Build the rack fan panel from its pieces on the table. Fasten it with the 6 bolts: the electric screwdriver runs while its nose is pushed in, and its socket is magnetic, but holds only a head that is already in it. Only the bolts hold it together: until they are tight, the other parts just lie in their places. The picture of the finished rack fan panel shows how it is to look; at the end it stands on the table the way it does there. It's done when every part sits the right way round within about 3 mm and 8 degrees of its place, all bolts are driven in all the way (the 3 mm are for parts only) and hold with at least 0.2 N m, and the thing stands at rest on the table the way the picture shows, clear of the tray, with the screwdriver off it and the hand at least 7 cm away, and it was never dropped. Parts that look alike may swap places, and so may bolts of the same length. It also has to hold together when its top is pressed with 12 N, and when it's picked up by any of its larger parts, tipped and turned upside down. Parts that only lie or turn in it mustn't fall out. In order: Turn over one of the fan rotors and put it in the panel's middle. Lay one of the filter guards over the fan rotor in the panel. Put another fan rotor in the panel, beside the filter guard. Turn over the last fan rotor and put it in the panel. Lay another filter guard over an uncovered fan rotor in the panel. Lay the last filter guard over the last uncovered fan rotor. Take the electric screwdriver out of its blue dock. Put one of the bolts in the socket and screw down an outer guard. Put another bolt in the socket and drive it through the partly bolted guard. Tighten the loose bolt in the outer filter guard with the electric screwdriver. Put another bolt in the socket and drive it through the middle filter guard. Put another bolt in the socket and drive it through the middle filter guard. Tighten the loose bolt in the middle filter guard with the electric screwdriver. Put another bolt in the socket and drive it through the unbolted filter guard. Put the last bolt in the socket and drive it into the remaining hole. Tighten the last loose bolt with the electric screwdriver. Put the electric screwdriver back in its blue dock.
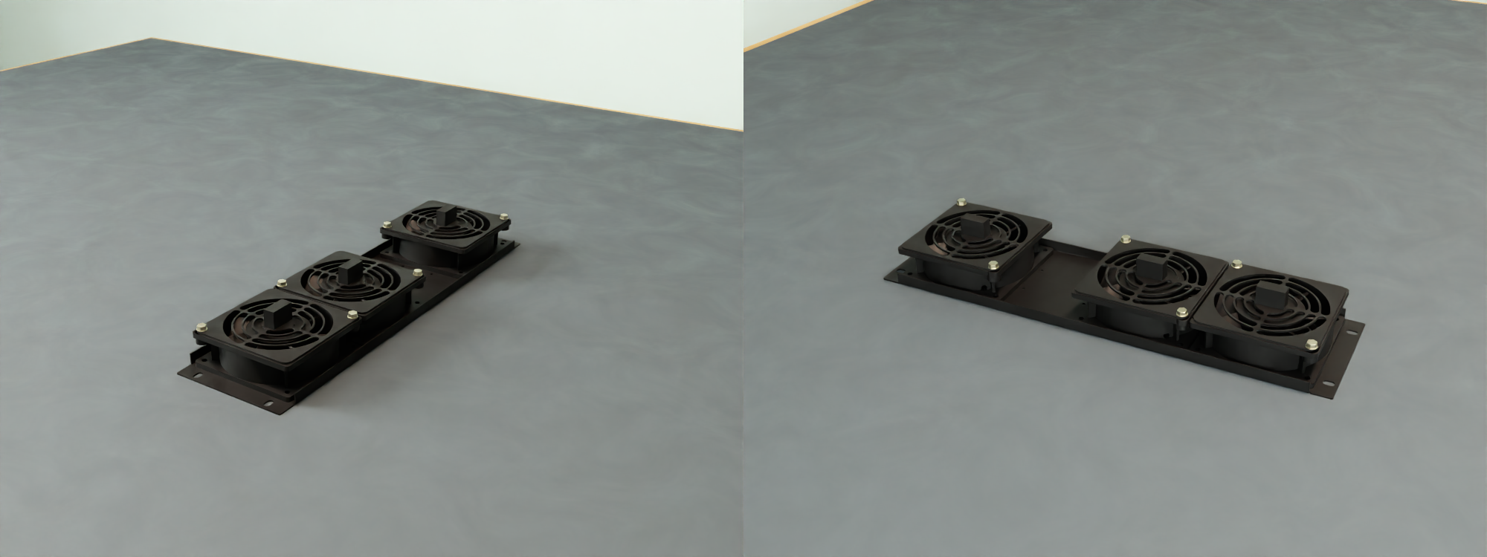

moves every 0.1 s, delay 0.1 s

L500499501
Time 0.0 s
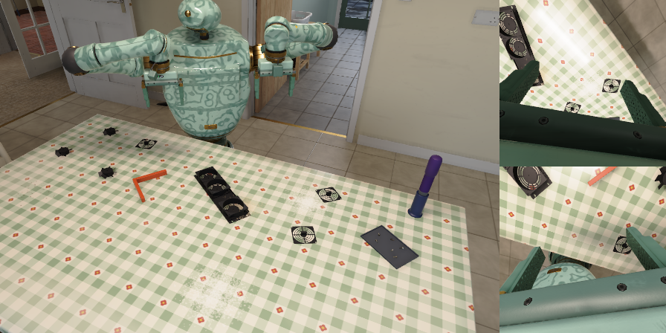C535 R423633535499600500401499483110e354593537 L522621529500600501598499517110e572583580

R500500501
hold
L500500500
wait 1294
R500499500 L500499501
R500494501 L500495502e499491504
R499487502e499484506 L499486502e496479508
R499479503499500500500e499475509 L499478503499500500500e494469510
R499473502e499470511 L499473502e493465511
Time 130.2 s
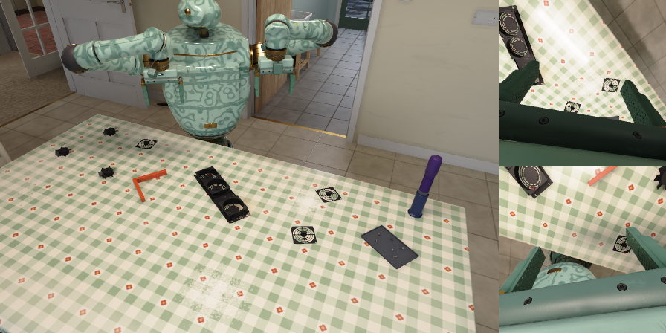C535 R423629535499600500401499483110e354587539 L522617530500600501598499518110e571575583

R500471501e500467511 L500471501e493464509
R501472500e500467510 L500472500e493464508
R500475500e500470509 L500475500e494467506
R500479499e500476506 L500479499e496473504
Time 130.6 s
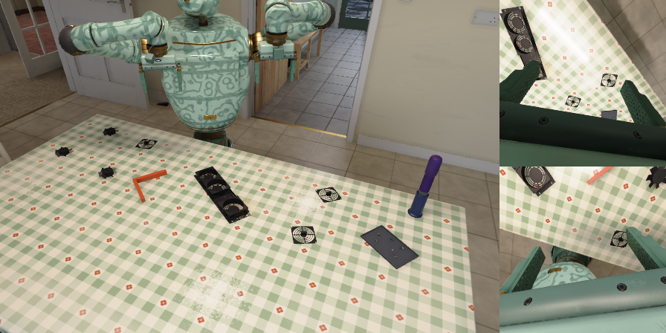C535 R423616535499600499401499483110e354573544 L522605530500600501598499518110e567560586

R500486499e500483503 L500487499e498481501
R500495499
R500500499501500500500 L501500499500500500500
hold
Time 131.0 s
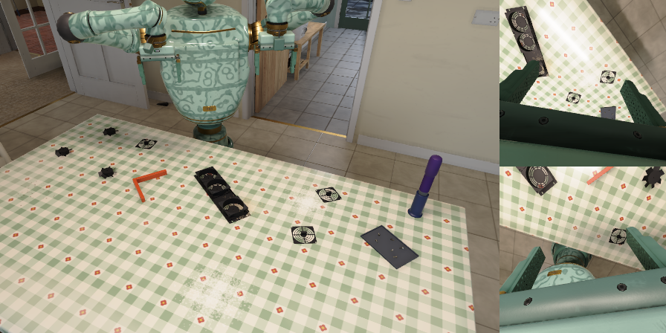C535 R423612535499600500401499483110e354569545 L522601530500600501598499518110e567555587

L500498500
R500498502
hold
hold
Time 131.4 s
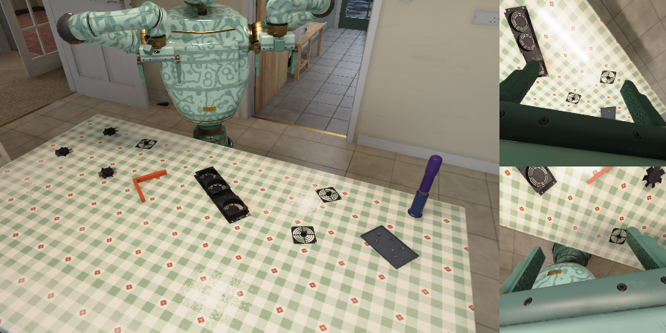C535 R423612535499600500401499483110e354569545 L522600530500600501598499518110e567555587

hold
hold
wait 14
B500500499
B501501493
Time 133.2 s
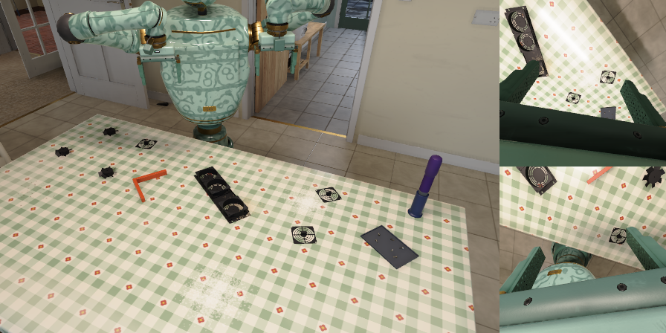C535 R423612535499600500401499483110e354569545 L522600530500600501598499518110e566555587

B502504481
B504506468
B506508456
B508511445
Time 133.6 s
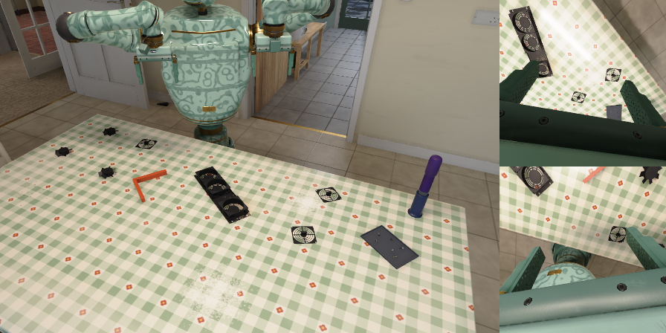C535 R417612536499600500400499492110e349569553 L515600522500600501600500508110e564555575

B509512436
B509513429
B510514427
B510514426
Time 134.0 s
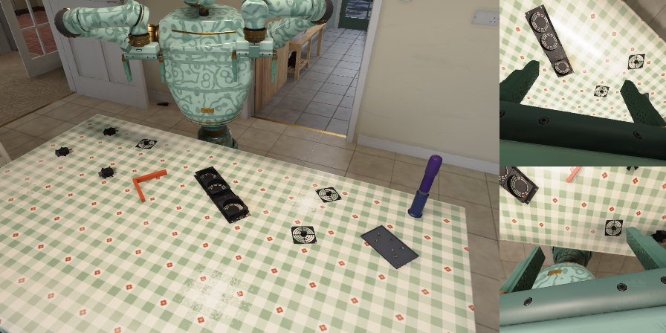C535 R405612541499600500401499510110e340569572 L499600510501600501600499490110e556555549

B510513427
B510512431
B508511439
B507510448
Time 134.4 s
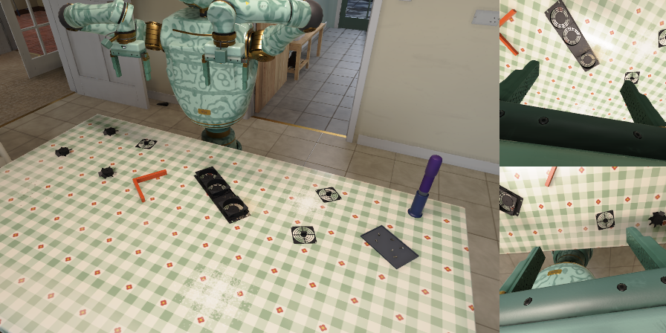C535 R391612550499600500406499533110e335569593 L475601498501600501595499468110e542555526

B506508459
B504506472
B502503485
hold
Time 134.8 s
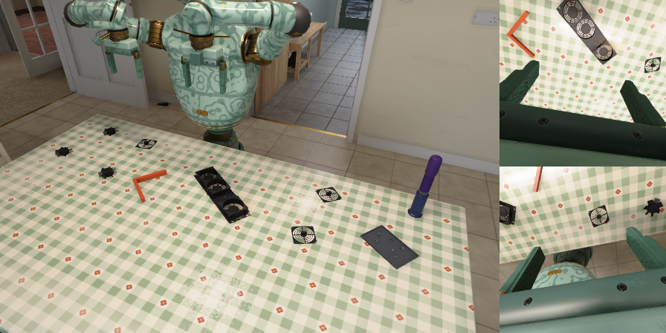C535 R386612554499600500409499541110e335569602 L465600495501600501591499459110e534555517

hold
hold
hold
hold
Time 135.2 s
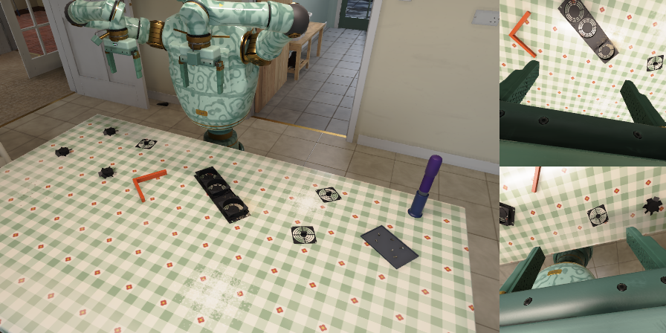C535 R386612555499600500409499542110e335569602 L465600495501600501591499459110e534555517

hold
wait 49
R501500501
R503501501500501498500
R506503502501502495500
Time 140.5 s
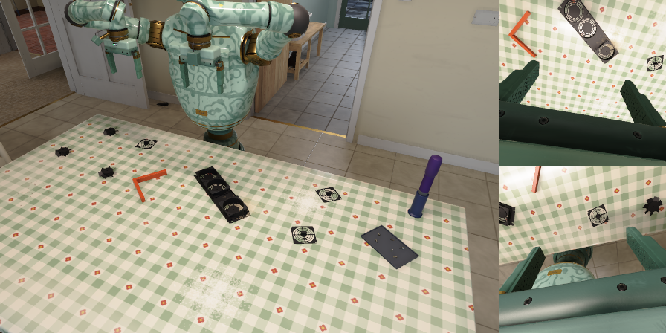C535 R387612555500600500409500542110e334569602 L465600495501600501591499459110e534555517

R509504503502504491500e496506504
R512505503502506488500
R516505504503508485500e494511506
R520504505504510482500
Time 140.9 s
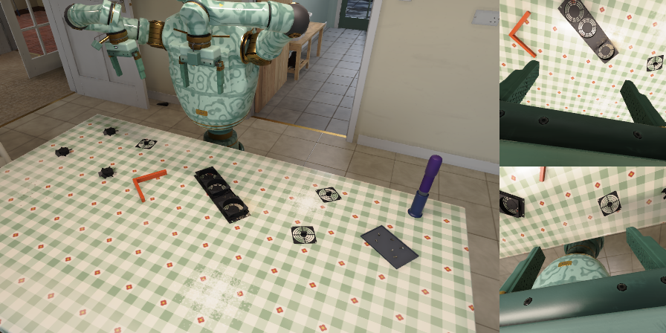C535 R392615556518598503415513550110e332573604 L465600495501600501591499459110e534555517

R523502506506512479500e492516509
R526499505508515476500e492516512
R528494504510519473500 Le500502500
R528489502512522470500e491522516
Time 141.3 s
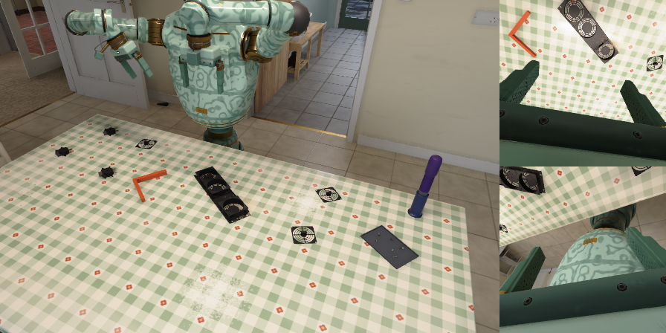C535 R403614559551586506437533570110e329582607 L465600495501600500591499459110e534554517

R526483497516525468500
R522473493519528465500e493518521
R516469489523531463500
R506466481527533462500
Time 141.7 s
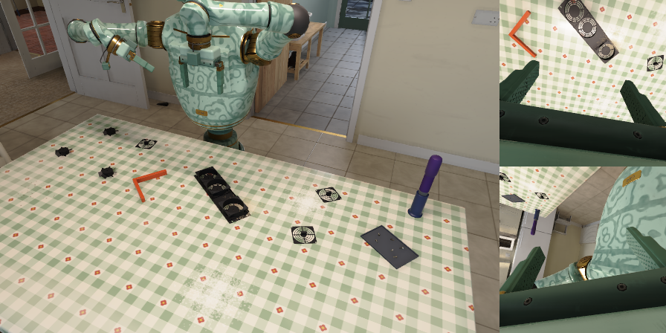C535 R414605556587550496488528595110e326590616 L465600495501600501591500459110e534555517

R494466472532534459500
R480469465536536457500
R465476462538536457500
R450486459541537456500
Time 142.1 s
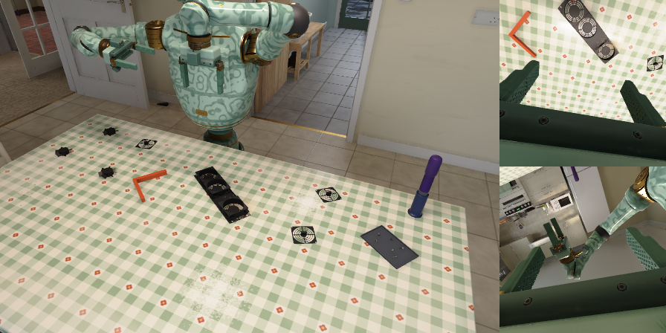C535 R404590540589500455541457581110e324598627 L465600495501600501591500459110e534555517

R438501460543537454500
R429518465543537454500
R423535473543537454500
R421549486543537455500
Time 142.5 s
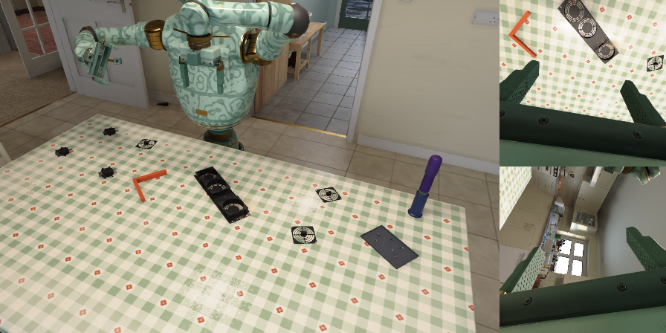C535 R373600525548497412515402512110e325601641 L465600495501600501591500459110e534555517

R423563500543537456500
R430571515541538458500
R438576530540538461500
R449576545538538464500
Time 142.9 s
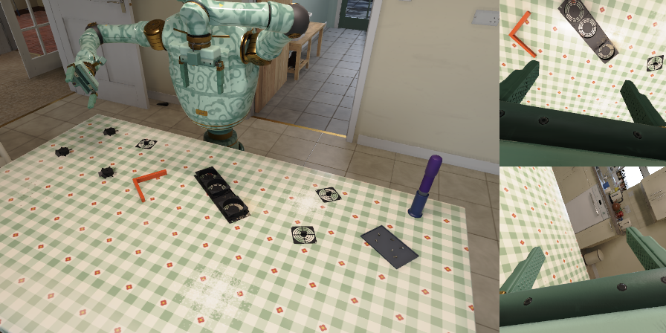C535 R343631533505538408448422465110e327599653 L465600495501600501591500459110e534555517

R461572556536537468500
R472565563535535472500
R482556567533533475500
R491547570531531479500e506486512
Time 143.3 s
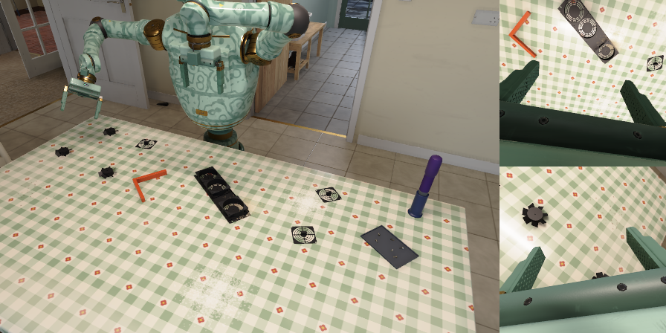C535 R332655556490575435411464472110e330595661 L465600495501600501591499459110e534555517

R497537568529528482500
R501528565527525485500
R505521558525521488500e504489505
R507513550522518491500
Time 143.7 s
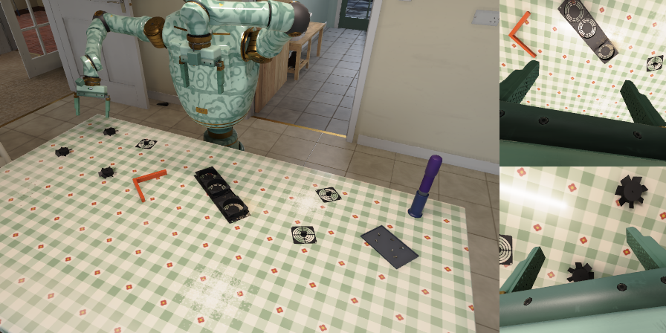C535 R332670587493597477400494504110e333589665 L465601495501600501591499459110e534555517

R507508543519515493500
R506503535514512494500
R506502527511509496500
R504501518508506497500
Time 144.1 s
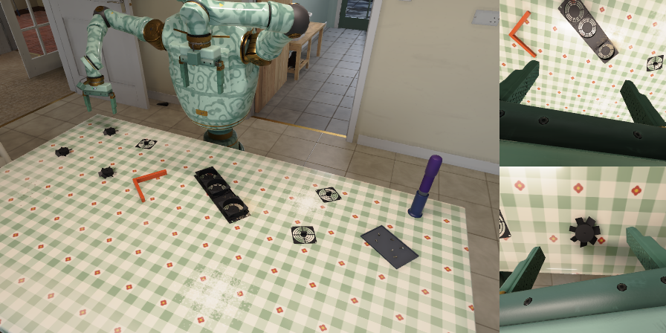C535 R335671599498600495402499519110e334585667 L465600495501600501591499459110e534555517

R502500509505503498500
hold
hold
hold
hold
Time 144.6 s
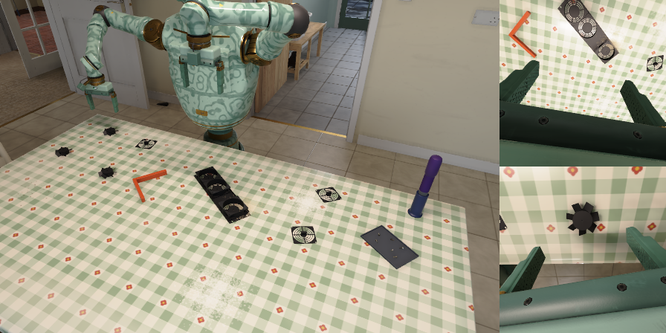C535 R335672602500600500402500521110e334585667 L465600495501600501591499459110e534555517

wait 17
R500502500500500500478
R500508500
R500517501
R500528501
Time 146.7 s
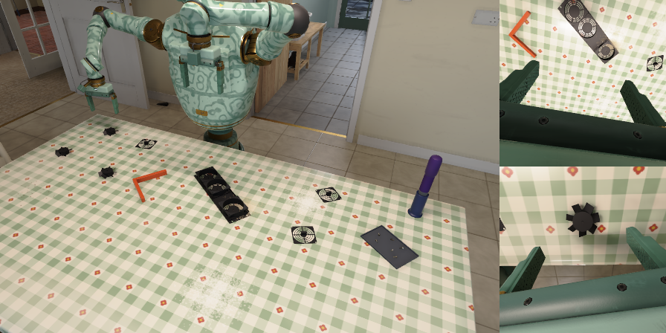C535 R335676602500600500402500521105e333587665 L465600495501600501591499459110e534555517

R500534500499500501500
R501536500
R501531500
R501522501
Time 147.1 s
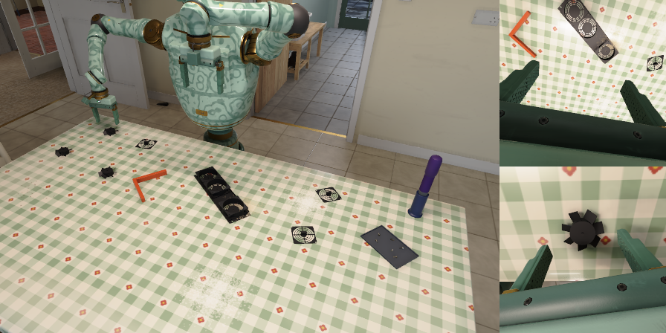C535 R335691602499600499402499521088e330594661 L465600495501600501591499459110e534555517

R500513501
R500506501
hold
hold
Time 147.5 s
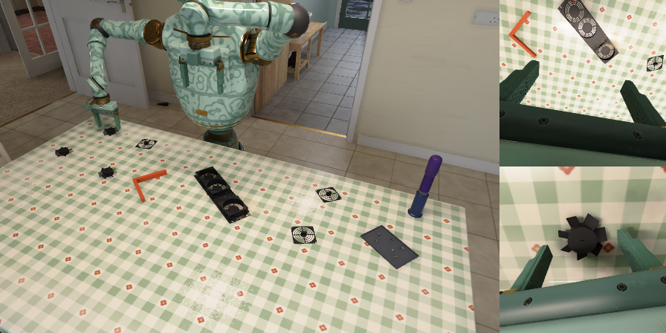C535 R335694602499600499402499521088e330597660 L465600495501600501591499459110e534555517

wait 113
R501502500
R501506500
R501511501
R501514501501500500500
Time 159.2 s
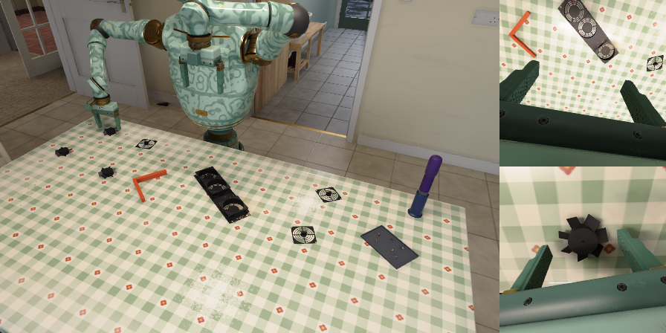C535 R335696602499600499402499521088e330598659 L465600495501600501591499459110e534555517

R501512501
R500508501
R500504500
hold
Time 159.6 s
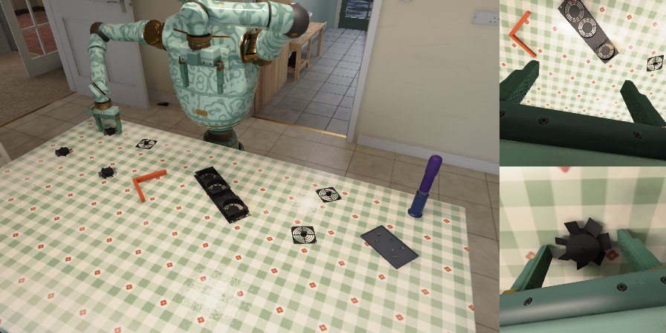C535 R336701602499600500402499521088e329601658 L465600495501600501591499459110e534555517

hold
R500499500500500500478
hold
hold
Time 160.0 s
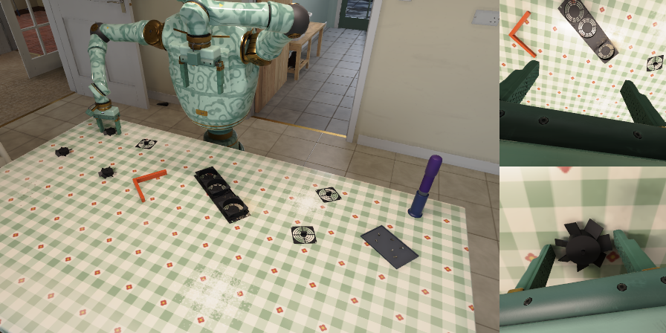C535 R335701602499600500402499521069e329601658 L465600495501600501591499459110e534555517

hold
hold
R501500501500500500496
hold
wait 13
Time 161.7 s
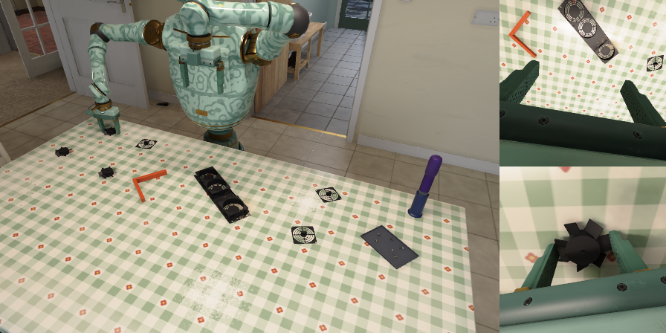C535 R336701602499600500402499521068e329601658 L465600495501600501591499459110e534555517

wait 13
R500498500
R500492500
R500483499 L500500501500501500460
R503470497499500498500 L499503501500503501460
R508461493499501496500 L498508502500505501460
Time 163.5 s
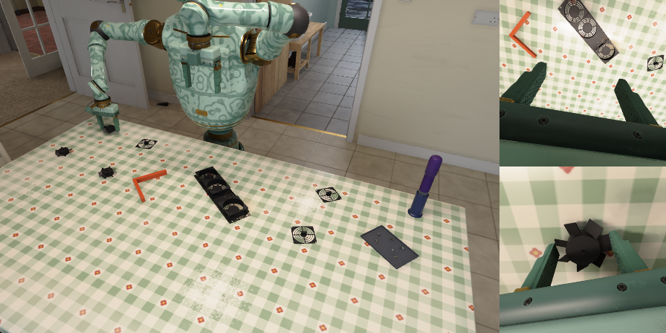C535 R336694601500600499402500521068e330596660 L465601495500600501590500457070e534556516

R518462483499503491500 L496514504500510502476
R528469474498504486500 L492520506501515503500
R534478468497504483500 L488528508501520505500
R536485466497505482500 L486534509501524507500
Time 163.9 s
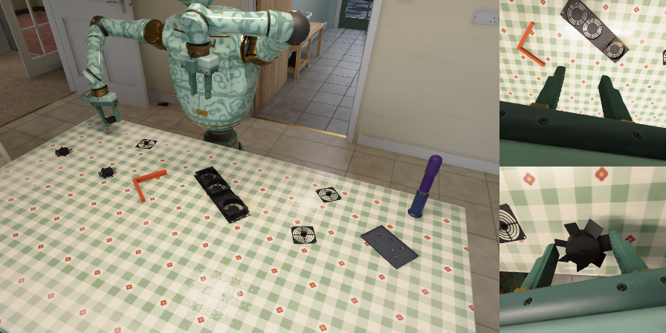C535 R347680592518598496405518526068e329596659 L461610498496600502579504439046e535563513

R536488465497505481500 L485536510501526510500
R536488466496505481500 L485536511501527512500
R535488466496505482500 L484535512500526514500
R535488466497505482500 L484533512500524517500
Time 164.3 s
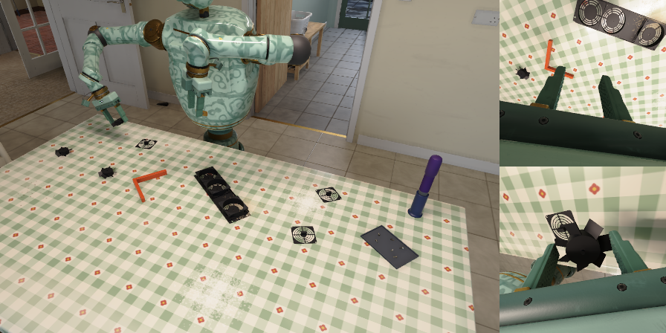C535 R362676577543590489416544531068e328606651 L455626502482598507547515413046e537578508

R536487465497506482500 L484531511500523519500
R535486466496506482500e499518478 L484530511500521520500
R535486466496505482500 L485528511499519522500
R534487466496505482500 L485526510499518523500
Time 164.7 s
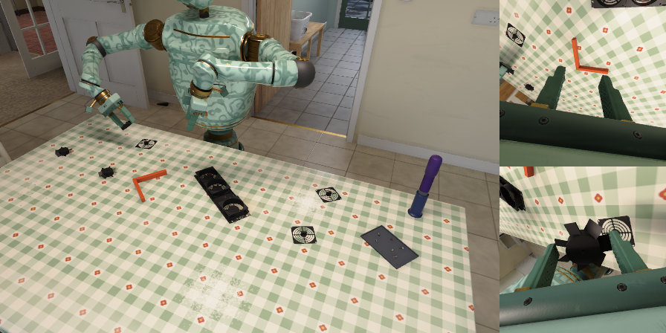C535 R380669560567572481437569535068e327615641 L447640508455587518506524403046e543596508

R534486466496506482500 L486524510498517524500
R534486467497506482500 L486524510497515525500
R534486467497505482500 L487522509497513526500
R533486466496505482500 L488520508497512527500
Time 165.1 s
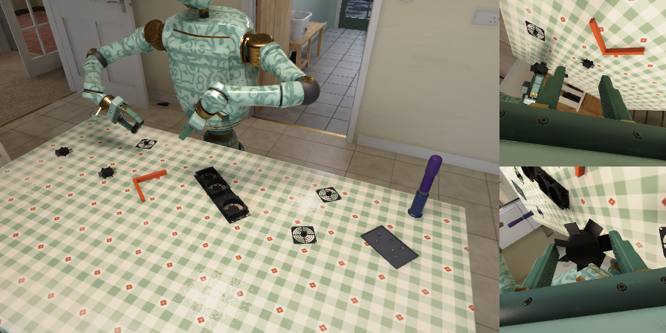C535 R395664545582550472460584536068e330626630 L441651512431566529476517404046e549612513

R533486466496506482500 L489519507497511526500e507533515
R534486466497506482500 L488517508497509524500
R533486467496506483500 L482512510497507520500
R532487468496506484500 L477507512498505514500
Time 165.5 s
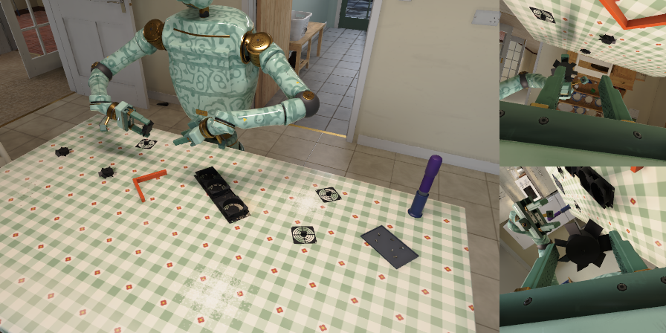C535 R410658530589526464487593534068e337637620 L434657516418543537460502408046e549626518

R530490471497505486500 L474502513499502507500
R527494477498503490500 L476499512
R521498485499502495500 L483497509
R515500492 L490497505500500500500
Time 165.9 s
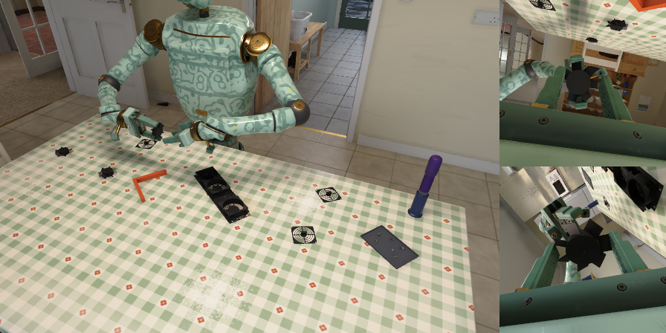C535 R421656521591513460500595532068e346646611 L425657520416540537459500409046e542631517

R507500497500501500500 L496499503
R502500500
hold
hold
hold
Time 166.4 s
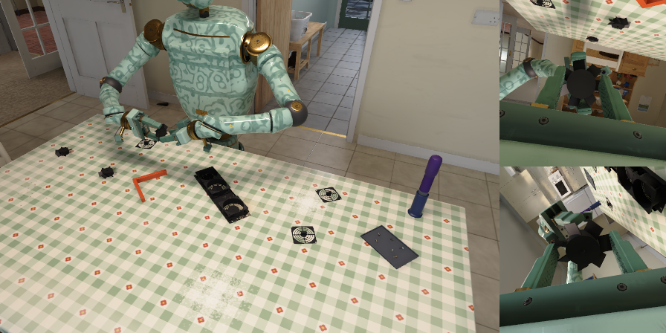C535 R422656521590514459500595532068e346646611 L425657521416540537459500409046e541631517

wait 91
L499499500
L497499501501500500500
L496499501e497498498
L497500502
L497499502
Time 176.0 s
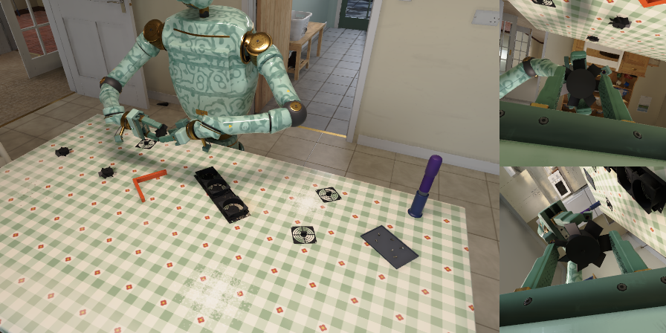C535 R422656521590514459500595532068e346646611 L423657521416540538459501409046e540631516

L497499502
L498499501
L498499501
L498499501
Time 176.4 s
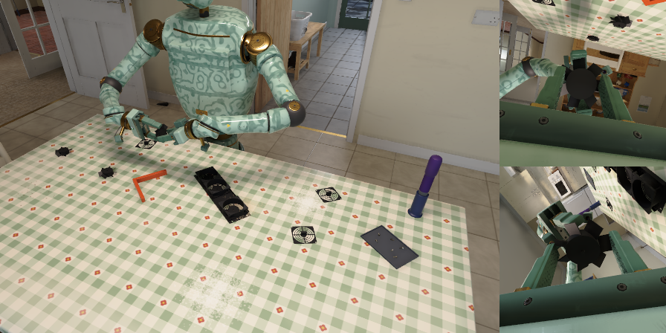C535 R422656521590514459500595532068e346646611 L422656522416540538459501409046e539631516

L499500501
hold
L500500501500500501491
hold
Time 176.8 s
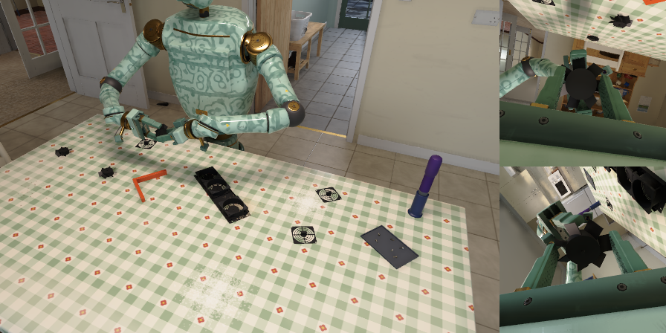C535 R422656521590514459500595532068e346646611 L422657522416540538459501409046e538631516

L500499500500500500500
hold
L500499500500500500494
hold
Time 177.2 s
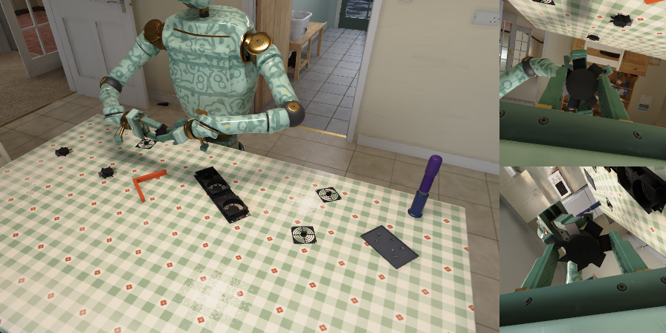C535 R422656521590514459500595532068e346646611 L422657522416539538459500409041e538631516

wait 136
R501500501499500500520
hold
R500499500 L501500501
hold
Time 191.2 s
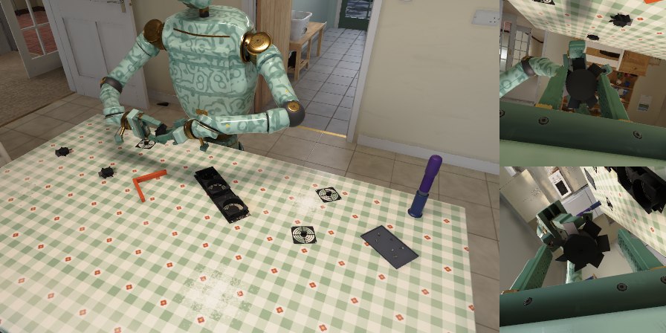C535 R422656521590513459500595532088e347646611 L422656522416539538459501409041e538631516

hold
hold
hold
R495499502
R488498505
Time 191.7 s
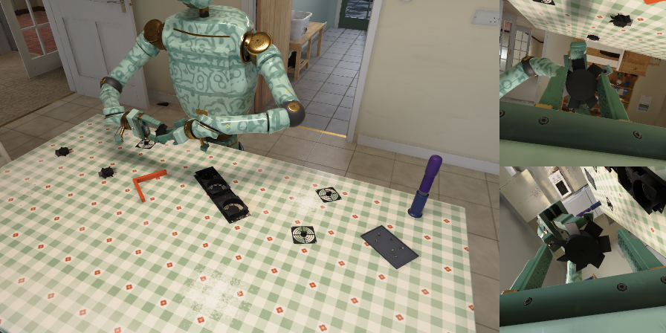C535 R421656521590513459500595532088e346646611 L422657522416539538459501409041e539631516

R476499509501499503500 L504500499
R465503512502498508500 L510501496
R464510508504497515500 L519503492497502499500
R468518502506496521500 L526506489493505498500
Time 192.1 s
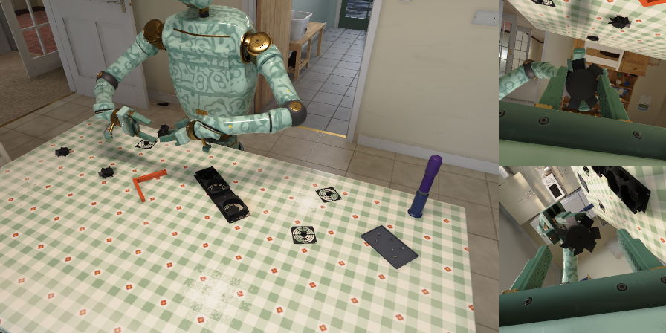C535 R406658525588529463484592535088e340639615 L428658519417541538457498410041e542630517

R469522498508496525500 L525509490488509497500
R467524497508496528500 L520509493483512496500
R465524497508495529500 L517510494480515494500
R465524497508495529500 L517511494478516494500
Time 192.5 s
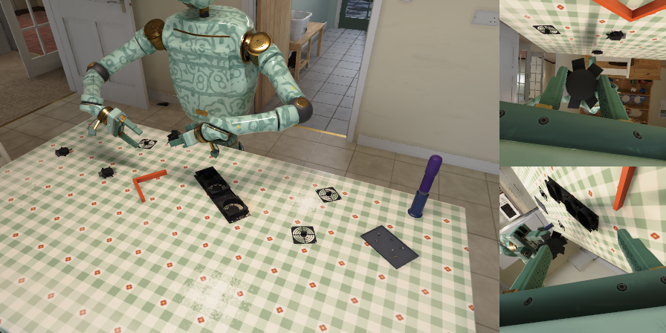C535 R391669524570566474447573543088e335628609 L437662516428557540440479423041e545627516

R466523497508495528500 L517511492478516494500
R465522497508495528500 L518510492478515494500e500487494
R464521498508496529500 L518510492478515494500
R465521498508496528500 L517509491478516494500
